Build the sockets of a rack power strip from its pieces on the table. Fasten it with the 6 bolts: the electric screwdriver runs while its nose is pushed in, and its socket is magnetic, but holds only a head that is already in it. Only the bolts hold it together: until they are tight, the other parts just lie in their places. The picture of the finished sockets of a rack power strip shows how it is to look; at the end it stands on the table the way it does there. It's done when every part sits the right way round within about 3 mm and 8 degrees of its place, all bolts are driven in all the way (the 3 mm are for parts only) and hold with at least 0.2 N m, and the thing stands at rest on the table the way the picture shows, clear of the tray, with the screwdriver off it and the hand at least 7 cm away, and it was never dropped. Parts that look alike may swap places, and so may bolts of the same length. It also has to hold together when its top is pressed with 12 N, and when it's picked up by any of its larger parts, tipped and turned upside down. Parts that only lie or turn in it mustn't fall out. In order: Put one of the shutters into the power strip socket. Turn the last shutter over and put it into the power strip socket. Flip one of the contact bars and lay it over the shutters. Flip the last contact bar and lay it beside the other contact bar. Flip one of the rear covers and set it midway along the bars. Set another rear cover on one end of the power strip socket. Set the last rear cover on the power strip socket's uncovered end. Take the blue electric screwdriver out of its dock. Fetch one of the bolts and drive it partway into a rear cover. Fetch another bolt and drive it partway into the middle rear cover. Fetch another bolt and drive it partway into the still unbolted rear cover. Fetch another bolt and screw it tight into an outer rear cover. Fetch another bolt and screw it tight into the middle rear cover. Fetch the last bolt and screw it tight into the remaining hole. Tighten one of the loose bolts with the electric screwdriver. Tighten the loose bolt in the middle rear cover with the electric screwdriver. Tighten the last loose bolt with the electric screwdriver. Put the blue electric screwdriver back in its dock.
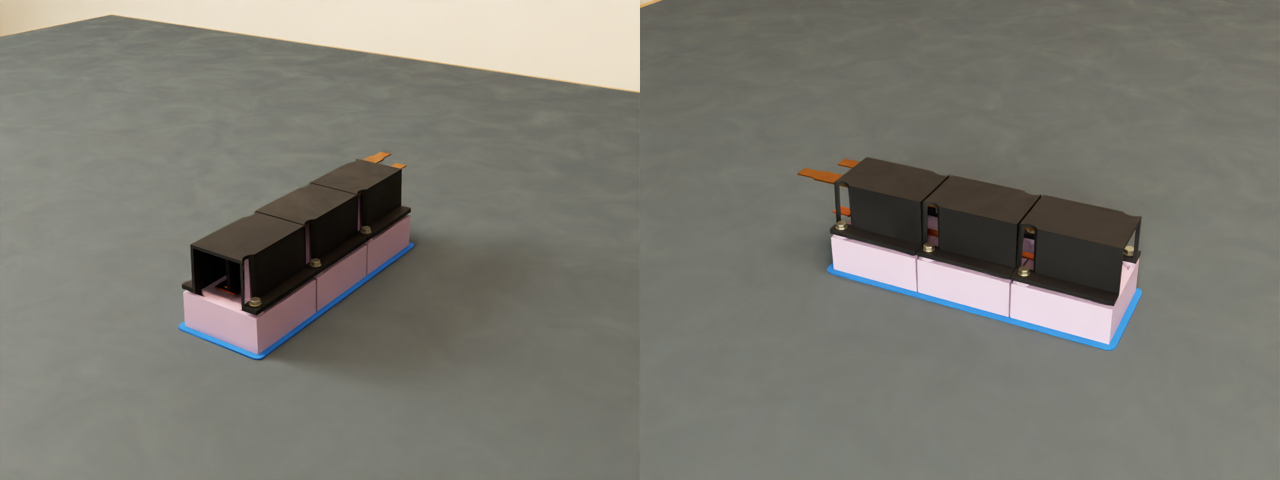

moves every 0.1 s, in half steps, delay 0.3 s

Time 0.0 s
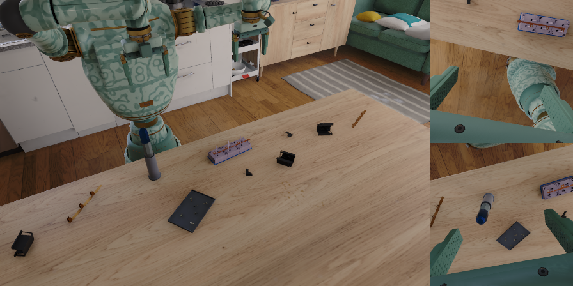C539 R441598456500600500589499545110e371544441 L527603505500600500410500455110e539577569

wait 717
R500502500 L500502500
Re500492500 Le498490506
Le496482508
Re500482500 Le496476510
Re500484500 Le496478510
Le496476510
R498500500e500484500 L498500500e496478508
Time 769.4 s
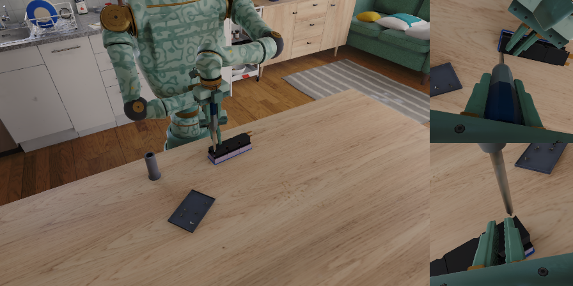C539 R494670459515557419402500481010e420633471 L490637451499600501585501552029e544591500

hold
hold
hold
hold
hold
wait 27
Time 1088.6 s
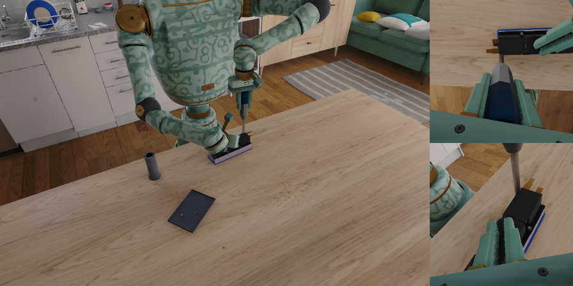C539 R505671470527558577595499467009e432633468 L521645485500600500404500472029e582565509

hold
hold
hold
hold
hold
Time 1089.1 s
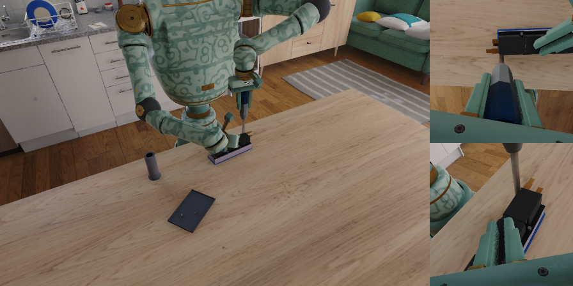C539 R505671470527558577595499467009e432633468 L521645485500600500404500472029e582565509

hold
hold
hold
L498500500
L500500502
hold
L502502502
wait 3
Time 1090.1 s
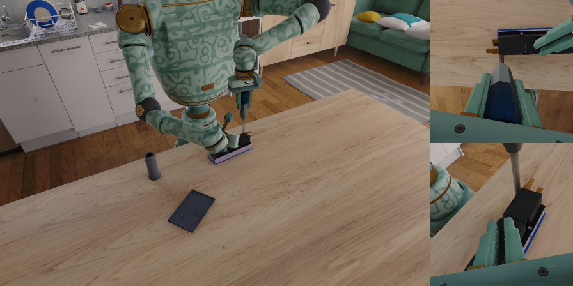C539 R505671470527558577595499467009e432633468 L521645485500600500404500472029e582565509

L500506500
L500510502
L500512502
L500510502
hold
hold
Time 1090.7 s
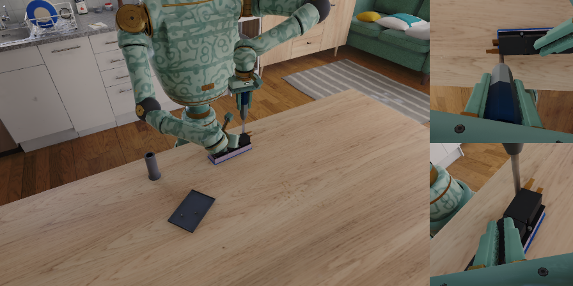C539 R505670470527558577595499467009e432633468 L521646485500600500404500472029e582565509

hold
hold
hold
hold
hold
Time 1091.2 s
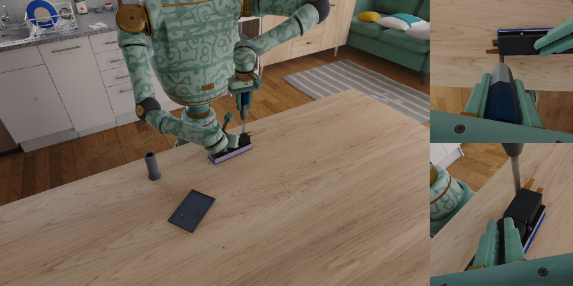C539 R505671470527558577595499467009e432633468 L521647485501600500404501472029e582565509

hold
hold
hold
R500502500
R500506500
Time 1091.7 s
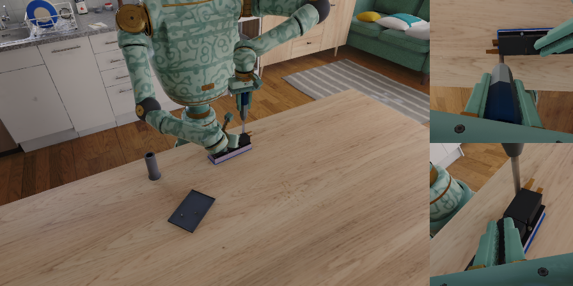C539 R505670470527558577595499467009e432633468 L521647485501600500404501472029e582565509

R500508500
R500508500
R500508500
R500508500 L500502502
R498510500 L500498502
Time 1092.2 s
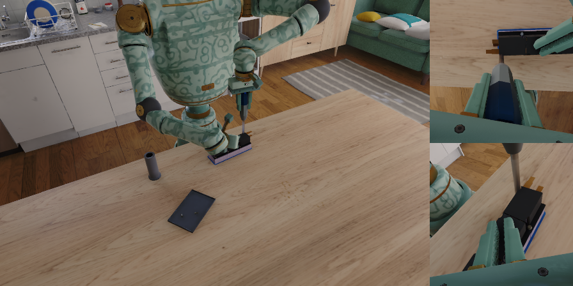C539 R505672470527557577595499467009e432633468 L521647485501600500404500472029e582565509

L500498502
hold
hold
hold
hold
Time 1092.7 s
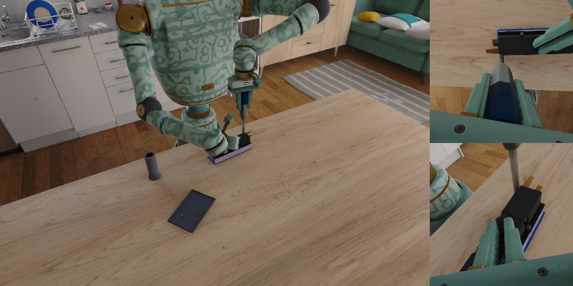C539 R506672470528557578594499467009e433633468 L521646485501600500404501472029e582565509

hold
hold
hold
hold
hold
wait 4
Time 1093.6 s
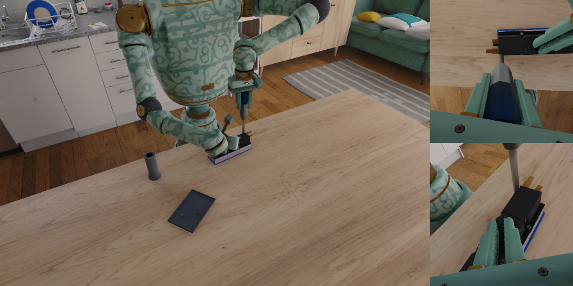C539 R506672470528557578594499467009e433633468 L521646485501600499404500472029e582565509

hold
hold
hold
hold
hold
hold
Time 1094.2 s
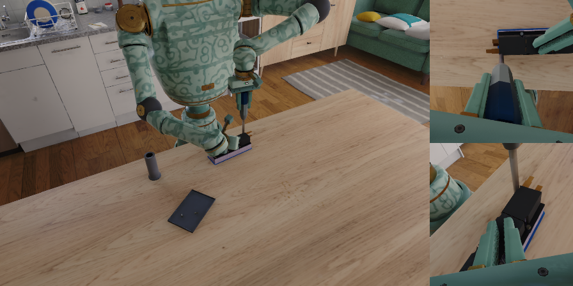C539 R506672470528557578594499467009e433633468 L521646485501600500404500472029e582565509

L500506500
L500510500
L500512500
L502512500
hold
L500508502
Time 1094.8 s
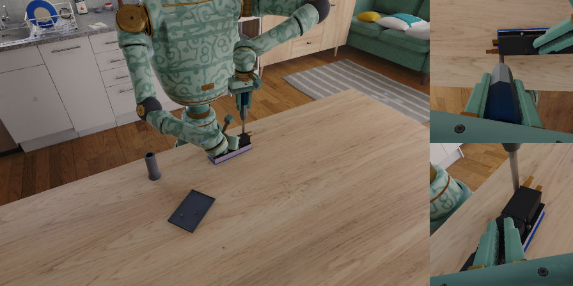C539 R506672470528557578594499467009e433633468 L521647485501600500404501472029e582565509

hold
L500508500
hold
hold
hold
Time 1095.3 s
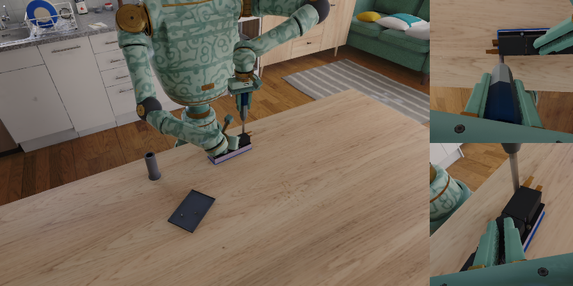C539 R506672470528557578594499467009e433633468 L521647485501600500404501472029e582566509

hold
L502508502
hold
L500508502
hold
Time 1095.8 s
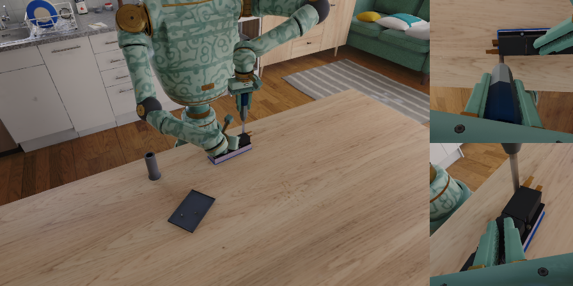C539 R506672470528557578594499467009e433633468 L521647485501600500404501472029e582566509

hold
hold
hold
hold
hold
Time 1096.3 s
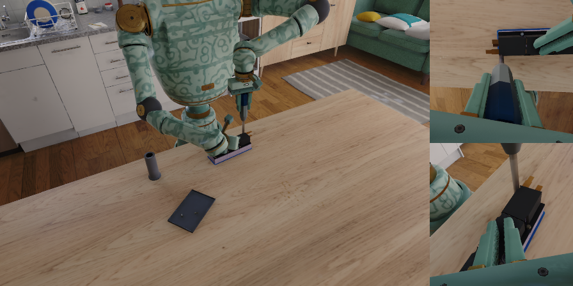C539 R505672470528557578594499467009e433633468 L521647485501600500404501472029e582566509

hold
hold
hold
hold
L500508500
